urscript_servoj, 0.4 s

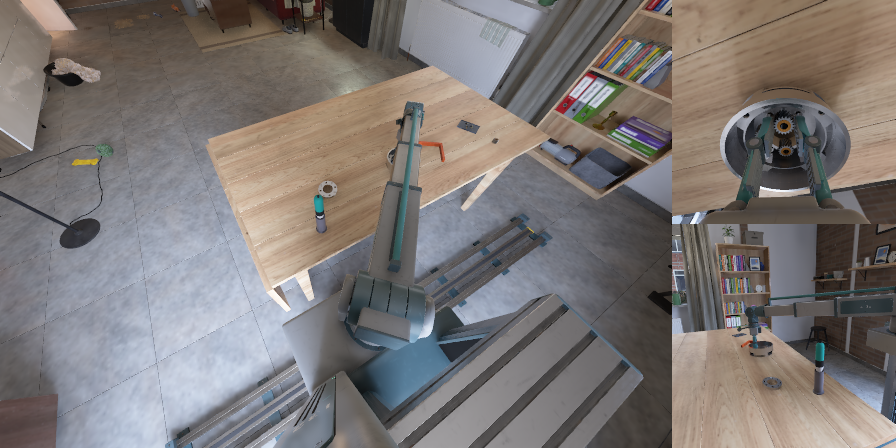R joints 46 85 193 172 -1 -86 -31, 622 -587 62, -2 0 -100, -25 -97 1, 26. Torso joints 630. Base. Camera 14 136 844, 45 -26 -85, -50 -87 0
servoj([0.7954, 1.4854, 0.193, 0.172, -0.0110, -1.4935, -0.5417])
rq_move(186)
set_torso([0.630])
set_base([0.000, 0.000, 0.0000])

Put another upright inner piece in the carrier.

servoj([0.7954, 1.4800, 0.193, 0.172, -0.0110, -1.4881, -0.5416])
rq_move(215)
